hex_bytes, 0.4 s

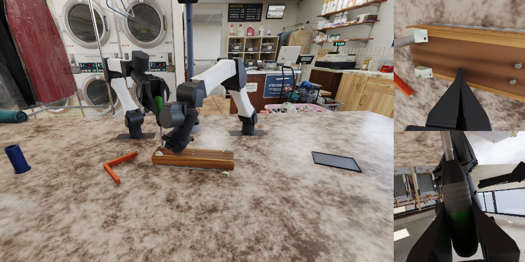R -141 205 636, 60 44 -67, 74 0 67, 33. L -80 345 589, -38 92 9, 86 39 -32, 0. Camera 1167, 0 41 91, 100 1 0

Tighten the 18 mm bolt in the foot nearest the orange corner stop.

7158007B18027867F9B2C800800800808800800FFF
